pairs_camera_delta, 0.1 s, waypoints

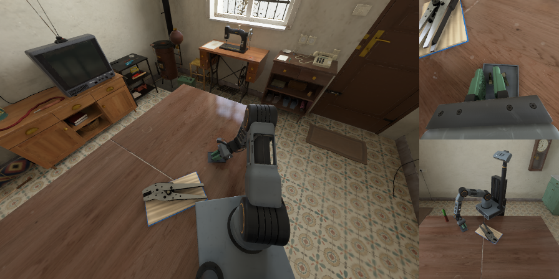R 31 108 868, -82 50 28, -25 -75 61, 18. Base. Camera 779, 0 -62 -78

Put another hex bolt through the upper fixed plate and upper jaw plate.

position x=+0 y=+2 z=+3 rotation rx=+0.2 ry=-0.2 rz=-0.6 | base forward=+0 left=+0 turn_left=+0.0
